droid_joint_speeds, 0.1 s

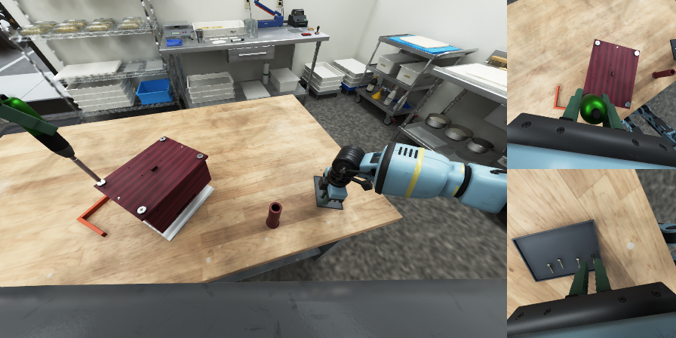R joints 98 48 -100 96 -103 71 150, 490 -273 791, 0 -1 -100, -99 14 0, 13. L joints 79 68 -16 109 90 -108 3, 459 414 1149, 37 -21 -90, -50 -87 0, 32. Torso joints 441. Base. Camera 171 -1 1348, 64 -1 -77, -1 -100 0

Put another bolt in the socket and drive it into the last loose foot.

[0.00, 0.00, 0.00, 0.01, 0.00, 0.00, 0.00, 0.88, -0.02, 0.03, 0.02, 0.00, 0.02, 0.00, -0.02, 1.00, 0.000, 0.000, 0.000, 0.00]
